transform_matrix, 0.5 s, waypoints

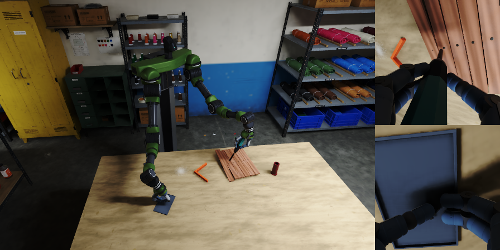R 584 -594 763, 0 1 -100, -90 -44 0, 7, tips 0 -12 129, 12 12 130, -12 12 130. L 735 32 947, -26 -38 -89, 74 52 -44, 18, tips 0 17 144, 12 -18 147, -12 -19 147. Base. Camera 1353 -1098 2000, -59 58 -57, 71 71 -1
right matrix: 0.443 -0.896 0.002 0.584 -0.896 -0.443 0.007 -0.594 -0.006 -0.005 -1.000 0.763; gripper: 0.007; thumb: 0.000 -0.012 0.129; index: 0.012 0.012 0.130; middle: -0.012 0.012 0.130
left matrix: -0.624 0.736 -0.262 0.735 0.769 0.518 -0.375 0.032 -0.140 -0.436 -0.889 0.947; gripper: 0.018; thumb: 0.000 0.017 0.144; index: 0.012 -0.018 0.147; middle: -0.012 -0.019 0.147
base: 0.000 0.000 0.000

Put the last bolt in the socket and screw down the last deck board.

right matrix: 0.443 -0.896 0.002 0.583 -0.896 -0.443 0.007 -0.594 -0.005 -0.005 -1.000 0.762; gripper: 0.000; thumb: 0.000 -0.006 0.129; index: 0.012 0.006 0.131; middle: -0.012 0.006 0.130
left matrix: -0.624 0.736 -0.263 0.735 0.769 0.518 -0.375 0.032 -0.140 -0.436 -0.889 0.948; gripper: 0.003; thumb: 0.000 -0.006 0.133; index: 0.012 0.004 0.138; middle: -0.012 0.001 0.139
